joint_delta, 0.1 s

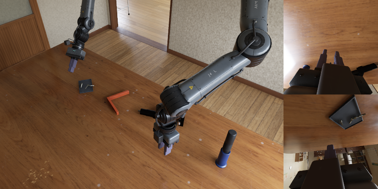R joints 15 69 -81 78 22 7 -109, 396 -483 863, 70 23 -67, -31 95 0, 0. L joints 53 30 -79 60 -66 -22 96, 511 246 879, 0 0 -100, -29 -96 1, 27. Torso joints 779. Base. Camera 1004 537 1664, -58 -48 -66, -63 77 0

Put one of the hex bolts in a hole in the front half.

R507501490502491529470530
